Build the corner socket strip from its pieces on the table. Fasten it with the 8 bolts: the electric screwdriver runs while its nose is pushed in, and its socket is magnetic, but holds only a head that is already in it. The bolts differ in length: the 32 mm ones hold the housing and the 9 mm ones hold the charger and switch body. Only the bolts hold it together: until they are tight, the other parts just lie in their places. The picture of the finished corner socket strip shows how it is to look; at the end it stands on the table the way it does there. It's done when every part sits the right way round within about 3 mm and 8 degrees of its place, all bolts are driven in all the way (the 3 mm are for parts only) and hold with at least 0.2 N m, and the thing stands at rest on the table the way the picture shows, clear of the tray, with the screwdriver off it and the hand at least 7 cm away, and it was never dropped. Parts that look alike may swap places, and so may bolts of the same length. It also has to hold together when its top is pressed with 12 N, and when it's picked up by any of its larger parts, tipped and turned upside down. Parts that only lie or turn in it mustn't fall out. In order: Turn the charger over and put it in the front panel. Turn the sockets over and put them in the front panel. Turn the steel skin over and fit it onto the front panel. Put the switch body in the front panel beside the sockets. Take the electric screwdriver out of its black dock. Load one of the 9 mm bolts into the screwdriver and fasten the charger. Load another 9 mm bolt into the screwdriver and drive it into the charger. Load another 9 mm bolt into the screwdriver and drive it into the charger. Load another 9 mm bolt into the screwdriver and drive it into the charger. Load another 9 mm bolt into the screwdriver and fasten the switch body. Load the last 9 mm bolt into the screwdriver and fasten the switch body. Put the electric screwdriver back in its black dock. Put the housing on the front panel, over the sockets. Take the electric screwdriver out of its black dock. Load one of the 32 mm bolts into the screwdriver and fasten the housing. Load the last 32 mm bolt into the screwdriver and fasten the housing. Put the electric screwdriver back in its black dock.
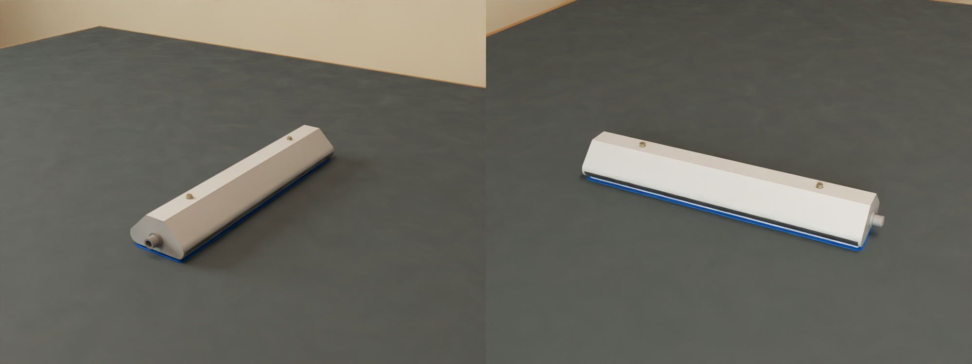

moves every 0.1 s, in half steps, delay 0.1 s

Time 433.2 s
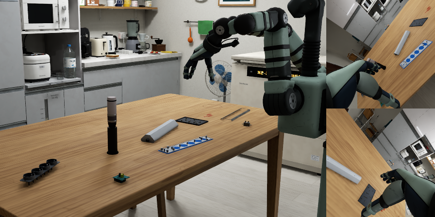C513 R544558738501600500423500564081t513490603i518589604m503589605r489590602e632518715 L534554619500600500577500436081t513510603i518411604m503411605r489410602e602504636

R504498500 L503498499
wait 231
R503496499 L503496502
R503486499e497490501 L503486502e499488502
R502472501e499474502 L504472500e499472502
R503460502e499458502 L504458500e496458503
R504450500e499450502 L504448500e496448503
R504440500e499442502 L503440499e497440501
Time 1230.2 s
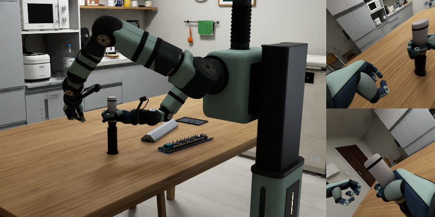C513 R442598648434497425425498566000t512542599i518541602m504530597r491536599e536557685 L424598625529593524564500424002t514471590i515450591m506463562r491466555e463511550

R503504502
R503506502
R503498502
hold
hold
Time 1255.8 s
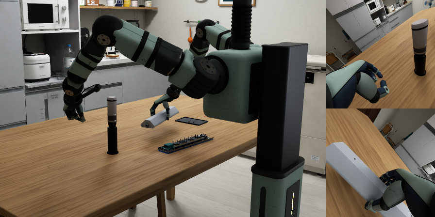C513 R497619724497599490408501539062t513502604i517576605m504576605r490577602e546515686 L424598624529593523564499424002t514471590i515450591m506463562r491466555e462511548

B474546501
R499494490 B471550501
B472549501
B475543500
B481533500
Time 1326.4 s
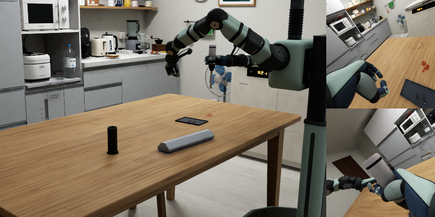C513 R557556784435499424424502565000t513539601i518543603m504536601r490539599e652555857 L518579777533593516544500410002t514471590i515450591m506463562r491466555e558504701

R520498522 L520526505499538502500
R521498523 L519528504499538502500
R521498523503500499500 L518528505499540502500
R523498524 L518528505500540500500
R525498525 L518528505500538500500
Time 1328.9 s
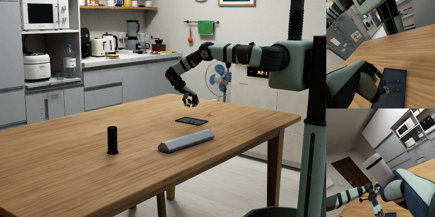C513 R585557821436501423423500564000t513539601i518543603m504536601r490539599e699550865 L538620782502596470402496480002t514471590i515450591m506463562r491466555e554542745

R515498518 L518528501502538501500
R514498517503500499500 L518526501502538501500
R515498515 L518528501502538501500
R514498512 L517528498502538501500
R512496511 L518526496502536501500
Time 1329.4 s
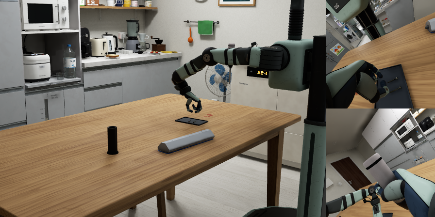C513 R588558826436502423423500564000t513539601i518543603m504536601r490539599e706549863 L541628783492596473401496515002t514471590i515450591m506463562r491466555e559549753

R509496509 L515522497502532501500
R508498507 L513518498502524501500
R507498504 L510512499502516501500
L506504497500508500500
L503500495500504500500
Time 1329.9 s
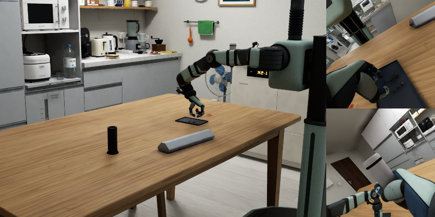C513 R590558829436502423423500564000t513539601i518543603m504536601r490539599e709549862 L544633784485596476407495537002t514471590i515450591m506463562r491466555e564552759

hold
hold
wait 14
L499500493
L495506481
L491512472
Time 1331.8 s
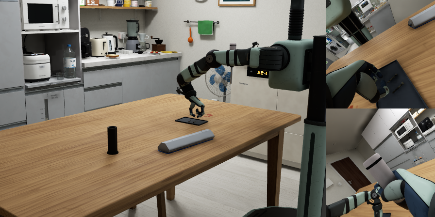C513 R590557829436502423423500564000t513539601i518543603m504536601r490539599e709549862 L544634783485596476408495538002t514471590i515450591m506463562r491466555e564553759

L489514466
L490514469
L495516476
L499514486
L501512494
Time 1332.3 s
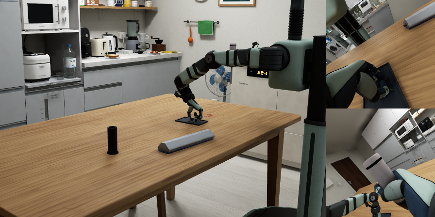C513 R590557829436502423423500564000t513539601i518543603m504536601r490539599e709549862 L542638777485596476408495538002t514471590i515450591m506463562r491466555e563554757

L500508496
L502504497
L502504497
hold
Lt500500501i499500502
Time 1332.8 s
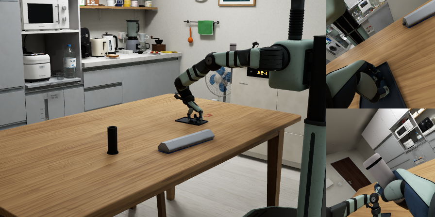C513 R591557829436502423423500564000t513539601i518543603m504536601r490539599e709549862 L542639776485596476408495538002t515471590i515451591m506463562r491466555e562556757

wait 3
Lt500497500i500502501
Lt500495500i500504501
hold
Lt500496500i501504500
Lt500502500i500500501
Lt500500499i500502499r500500499
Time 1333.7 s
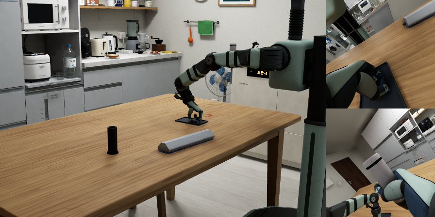C513 R591557829436502423423500564000t513539601i518543603m504536601r490539599e709549862 L542639776485596476408495538000t515467590i516455591m506463562r491466555e562556757

Lt500498498i500503498m500500497r500500497
L499500497i500502499
L499496497
L502490497m500500497r500500498
L503482495t500497499i500502499r500500498
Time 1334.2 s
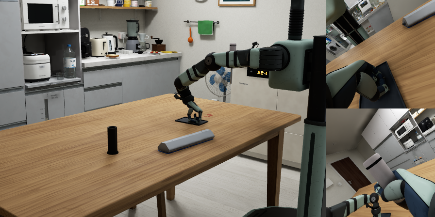C513 R590558829436502423423500564000t513539601i518543603m504536601r490539599e709549862 L541639776485596476408495538000t515467589i516456591m506463559r491466553e562556757

L502478497m500500497r500500498
L502478497i501503499m500500497r500500498
L502480497t501497499r500500498
L501484498m500500498r500499498
Lm500499498
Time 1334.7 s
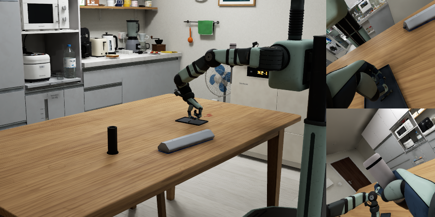C513 R590557829436502423423500564000t513539601i518543603m504536601r490539599e709549862 L541634776485596476408495538000t515467589i516456591m506463555r491466550e562551757

Li500503498r500499499
Lr500499499
hold
Lr500499499
hold
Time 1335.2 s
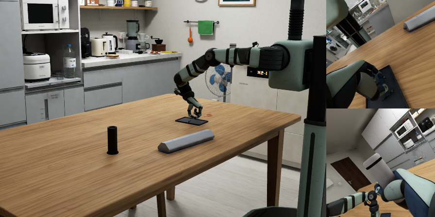C513 R590557829436502423423500564000t513539601i518543603m504536601r490539599e709549862 L541634777485596476408495538000t515467590i516456591m506462553r491465548e562551757

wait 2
L503492495
L503472495
L502452497
L502436497
L503432495
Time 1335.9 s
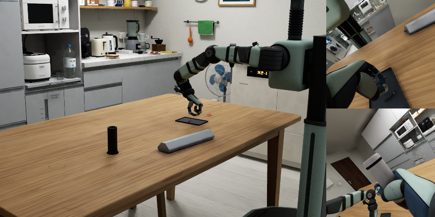C513 R590557829436502423423500564000t513539601i518543603m504536601r490539599e709549862 L541629776485596476408495538000t515467590i516456591m506462553r491464547e563546758

L503442495
L502460497i501504498
L502480497
hold
hold
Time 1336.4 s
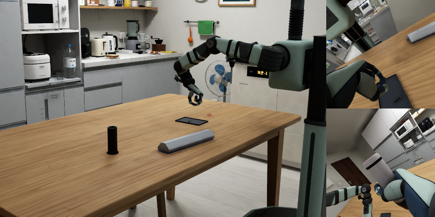C513 R591557829436502423423500564000t513539601i518543603m504536601r490539599e709549862 L541616776485596476408495538000t515467590i516456591m506462553r491464547e563535757

hold
hold
B499501500
B494506500
B487513500
B480521500
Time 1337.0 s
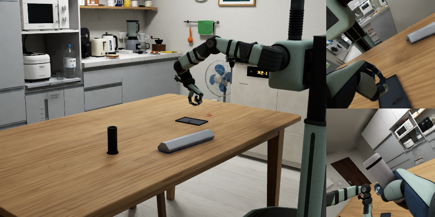C513 R590558828436501423423500564000t513539601i518543603m504536601r490539599e709549861 L542616776485596476408495538000t515467590i517456591m506462553r491464547e563535756

B474528500
B468534501
B462539501
B458544501
B455547500
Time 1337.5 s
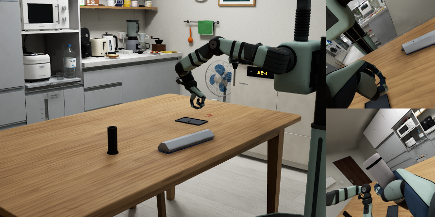C513 R592557809436502423423500564000t513539601i518543603m504536601r490539599e710549840 L543616757485596476408495538000t515467590i517456591m506462553r491464547e565535734

B453549500
B452550501
B452551501
B453549501
B455547500
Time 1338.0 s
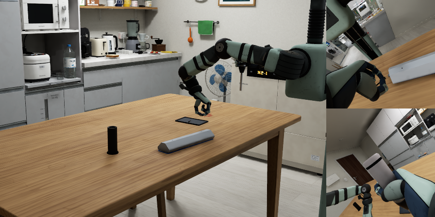C513 R595557774436502423423500564000t513539601i518543603m504536601r490539599e713549804 L546616721485596476408495538000t515467590i517456591m506462553r491464547e568535698

B459543501
B463539500
B468533500
B474528500
B480521501
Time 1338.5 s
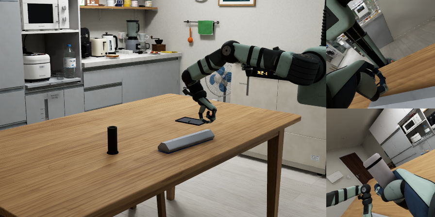C513 R597557741436502423423500564000t513539601i518543603m504536601r490539599e715549774 L548616689485596476407495538000t515467590i517456591m506462553r491464547e570536668

B487513501
B494505500
hold
hold
hold
